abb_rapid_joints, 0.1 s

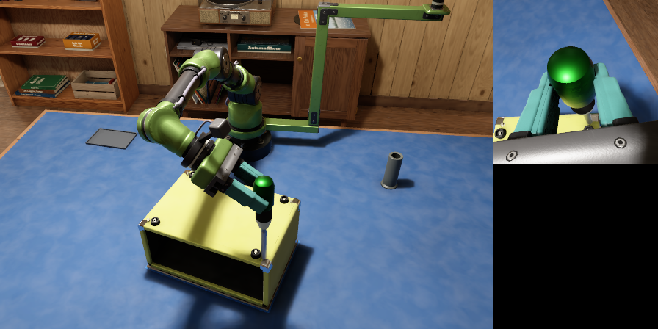R joints 11 48 9 44 20 103 60, 585 114 314, 14 84 -53, 99 -17 -1, 37. Camera 1140 166 814, -78 -11 -61, -13 99 -1
MoveAbsJ [10.6,47.5,8.6,43.5,20.1,102.9,60.2], vmax, fine, tool0;
g_MoveTo 37.0;

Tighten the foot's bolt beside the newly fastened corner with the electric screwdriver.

MoveAbsJ [10.5,47.7,8.3,40.4,19.1,105.4,61.1], vmax, fine, tool0;
g_MoveTo 0.2;
